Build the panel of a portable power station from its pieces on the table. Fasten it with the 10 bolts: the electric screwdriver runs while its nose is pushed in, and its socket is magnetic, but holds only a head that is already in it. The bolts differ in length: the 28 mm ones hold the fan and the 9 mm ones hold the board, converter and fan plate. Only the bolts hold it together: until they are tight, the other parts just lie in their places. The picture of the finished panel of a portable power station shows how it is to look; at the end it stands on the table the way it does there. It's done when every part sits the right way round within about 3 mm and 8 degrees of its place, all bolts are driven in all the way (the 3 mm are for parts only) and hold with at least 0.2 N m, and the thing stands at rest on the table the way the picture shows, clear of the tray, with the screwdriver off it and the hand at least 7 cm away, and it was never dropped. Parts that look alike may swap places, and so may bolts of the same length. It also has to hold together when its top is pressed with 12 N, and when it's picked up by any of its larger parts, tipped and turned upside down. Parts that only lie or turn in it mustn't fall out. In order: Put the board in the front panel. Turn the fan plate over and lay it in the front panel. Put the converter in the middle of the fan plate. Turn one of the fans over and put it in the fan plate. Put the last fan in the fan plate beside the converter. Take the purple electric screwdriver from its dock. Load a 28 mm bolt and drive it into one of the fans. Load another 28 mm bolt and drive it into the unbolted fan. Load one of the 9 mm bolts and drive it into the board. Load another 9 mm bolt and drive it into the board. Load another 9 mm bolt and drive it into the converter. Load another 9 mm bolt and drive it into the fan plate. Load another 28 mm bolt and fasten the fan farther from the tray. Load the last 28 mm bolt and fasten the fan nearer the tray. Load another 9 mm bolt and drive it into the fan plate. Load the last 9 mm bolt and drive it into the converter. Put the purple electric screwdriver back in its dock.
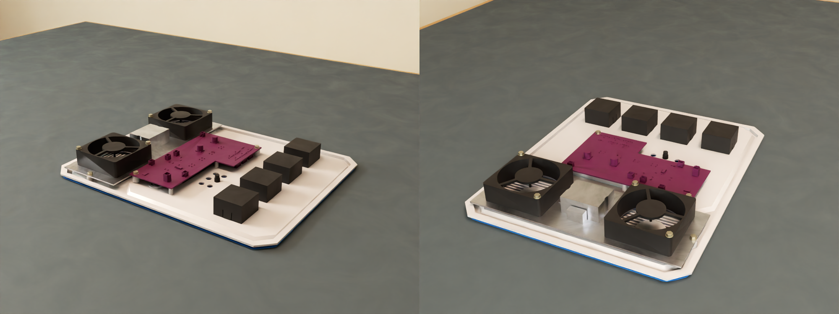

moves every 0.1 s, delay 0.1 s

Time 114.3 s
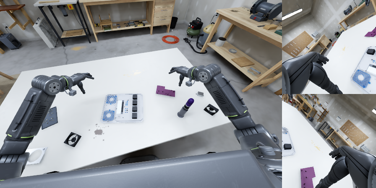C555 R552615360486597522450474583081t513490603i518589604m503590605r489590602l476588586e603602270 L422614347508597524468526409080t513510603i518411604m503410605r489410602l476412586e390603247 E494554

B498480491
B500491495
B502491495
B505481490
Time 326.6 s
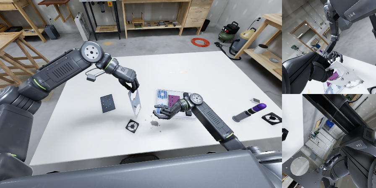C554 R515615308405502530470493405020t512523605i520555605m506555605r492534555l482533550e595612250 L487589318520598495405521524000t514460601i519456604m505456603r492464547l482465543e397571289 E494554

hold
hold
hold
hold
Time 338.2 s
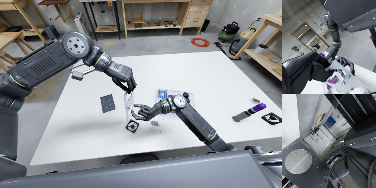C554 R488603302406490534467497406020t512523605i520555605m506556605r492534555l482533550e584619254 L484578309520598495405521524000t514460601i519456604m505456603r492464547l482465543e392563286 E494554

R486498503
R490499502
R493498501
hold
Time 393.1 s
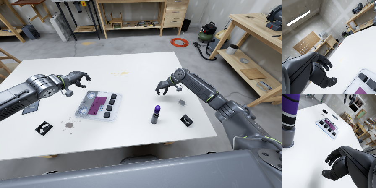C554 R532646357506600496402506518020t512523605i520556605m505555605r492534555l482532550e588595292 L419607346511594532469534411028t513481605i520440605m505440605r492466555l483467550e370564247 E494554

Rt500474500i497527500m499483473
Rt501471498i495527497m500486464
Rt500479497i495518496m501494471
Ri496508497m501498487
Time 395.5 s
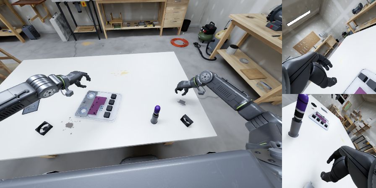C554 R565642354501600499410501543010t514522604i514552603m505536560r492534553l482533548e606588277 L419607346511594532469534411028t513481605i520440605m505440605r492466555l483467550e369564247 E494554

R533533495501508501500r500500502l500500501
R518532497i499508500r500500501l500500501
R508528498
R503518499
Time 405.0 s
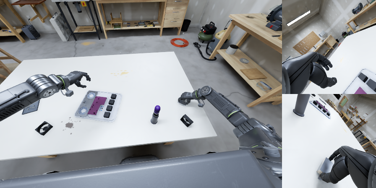C554 R576669352500600500413500550022t513516604i513563605m505537554r492534548l482534544e601598274 L419607346511594532469534411028t513481605i520440605m505440605r492466555l483467550e369564247 E494554

hold
hold
Rr499501499
hold
hold
hold
Rt501511498
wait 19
Rt502510498
hold
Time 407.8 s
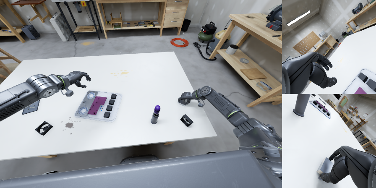C554 R576669352500600500413500550022t512516604i513563605m505538553r491536547l482535543e601598274 L419607346511594532469534411028t513481605i520440605m505440605r492466555l483467550e369564247 E494554

hold
Rt501511498
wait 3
Rt500511498
hold
hold
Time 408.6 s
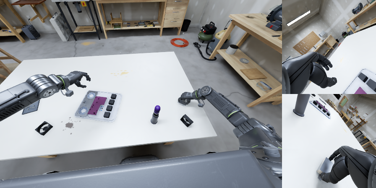C554 R576669352500600500413500550022t513516604i513563605m505538553r491536547l482535543e601598274 L419607346511594532469534411028t513481605i520440605m505440605r492466555l483467550e369564247 E494554

hold
hold
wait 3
R500495499
R500488499e506492501
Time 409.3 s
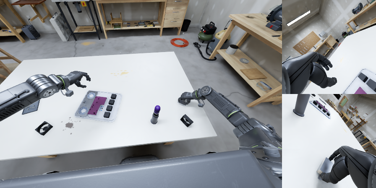C554 R576669352500600500413500550022t513516604i513563605m505538553r491536547l482535543e601598274 L419607346511594532469534411028t513481605i520440605m505440605r492466555l483467550e369564247 E494554

R500477500
R500465500500501500500
R500457500500504500500
R500455501500511500500
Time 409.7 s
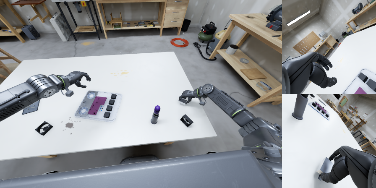C554 R576662352500600500413500550022t513516604i513563605m505538553r491536547l482535543e603595274 L419608346511594532469534411028t513481605i520440605m505440605r492466555l483467550e369564247 E494554

R501461502500517500500
R501472502500521501500
R502483502500523501500
R502490503500524501500
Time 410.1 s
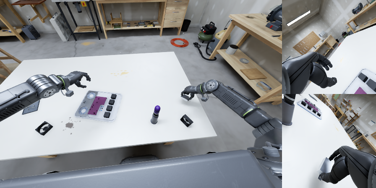C554 R576651353501600500423501564022t513516604i513563605m505538553r491536547l482535543e610589271 L419608346511594532469534411028t513481605i520440605m505440605r492466555l483467550e369564247 E494554

R502492503500525500500
R502493503501525500500
R502493503501525500500
R502494503501525500500
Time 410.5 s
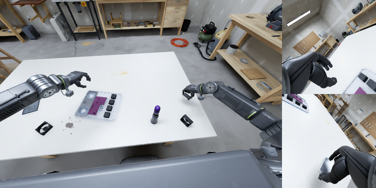C554 R577649354500600500443501582022t513516604i513563605m505538553r491536547l482535543e612586268 L419608346511594532469534411028t513481605i520440605m505440605r492466555l483467550e369564247 E494554

R502494503500525501500
R502494504500525500500
R502493504500525500500
R502493504501525500500
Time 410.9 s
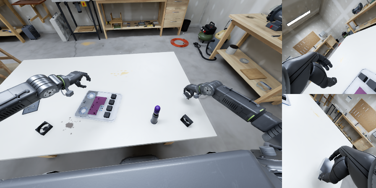C554 R578648356500600499466501594022t513516604i513563605m505538553r491536547l482535543e613586267 L419608347511594532469534411028t513481605i520440605m505440605r492466555l483467550e369564247 E494554

R502493503501525500500
R502493503501525500500e495508502
R502493503501523500500
R502494503500520500500t500510498
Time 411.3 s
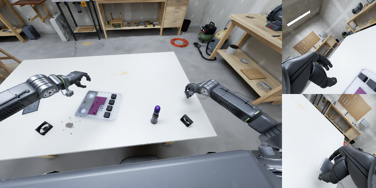C554 R579646357500600500492500600022t513516604i513563605m505538553r491536547l482535543e612588266 L419608346511594532469534411028t513481605i520440605m505440605r492466555l483467550e369564247 E494554

R501495502500517500500
R501496501500513500500
R501497500500509500500
hold
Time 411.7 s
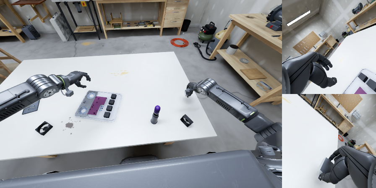C554 R579644358500600500509500600022t513516604i513563605m505538553r491536547l482535543e610590267 L419608347511594532469534411028t513481605i520440605m505440605r492466555l483467550e369564247 E494554

hold
hold
Rt500511499
hold
hold
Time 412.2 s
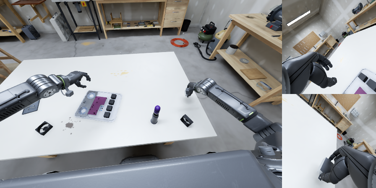C554 R579644358500600500512500599022t513516604i513563605m505538553r491536547l482535543e610590267 L419608347511594532469534411028t513481605i520440605m505440605r492466555l483467550e369564247 E494554

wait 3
Rt501511498
hold
hold
B500504500
Rt501510498 B501509500
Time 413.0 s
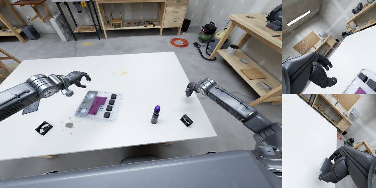C554 R579644358500600500512500599022t512516605i513563605m505538553r491536547l482535543e610590267 L419608346511594532469534411028t513481605i520440605m505440605r492466555l483467550e369564247 E494554

B501516500
B501522500
R497498499t501511498 B502528500
B503534500
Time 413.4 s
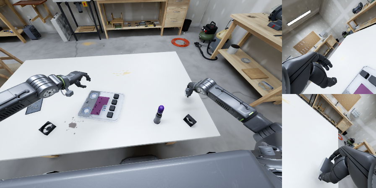C554 R582642357499600500512501599022t512516604i513563605m505538553r491536547l482535543e614588266 L421605345511594532470534411028t513481605i520440605m505440605r492466555l483467550e373562245 E494554

B503539500
B503545500
B503549500
B503554500
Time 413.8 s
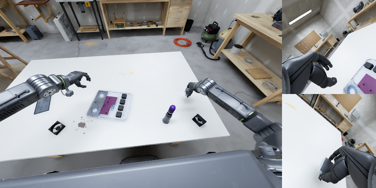C555 R581644354499600500513500599022t512516604i513563605m505538553r491536547l482535543e613590264 L420607344511594532469534411028t513481605i520440605m505440605r492466555l483467550e373564244 E494554

B504558500
B504562500
B504565500
Rt502511498 B504568500
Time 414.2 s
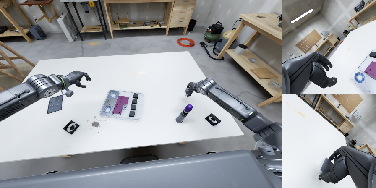C554 R580642357499600500513500599022t512516604i513563605m505538553r491536547l482535543e614588267 L420605346511594532469534411028t513481605i520440605m505440605r492466555l483467550e373561247 E494554

B505571500
B505573500
B505575500
Rt500510498 B505575500
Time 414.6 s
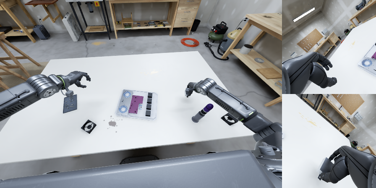C554 R577643355500600500512500599022t513516604i513563605m505538553r491536547l482535543e611589264 L416606344511594532469534411028t513481605i520440605m505440605r492466555l483467550e371563244 E494554

B505576500
B505575500
Rt500511498 B505575500
B505574500
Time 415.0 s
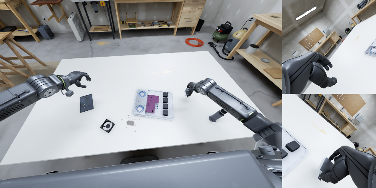C555 R580641357500600500513500599022t513516604i513563605m505538553r491536547l482535543e614587267 L420605347512594532469534411028t513481605i520440605m505440605r492466555l483467550e374561248 E494554

B505572500
B505570500
B504567500
B504565500
